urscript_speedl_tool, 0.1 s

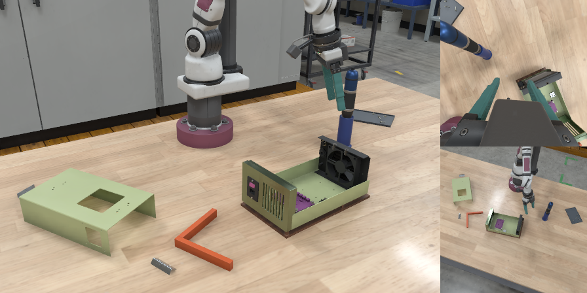R 282 390 1054, 26 97 4, 11 1 -99, 62. Camera 583, 0 44 90, 100 0 0

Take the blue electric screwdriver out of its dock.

speedl(in_tool([0.094, -0.119, -0.029, 0.23, 0.15, -0.65]), a=5)
rq_move(58)
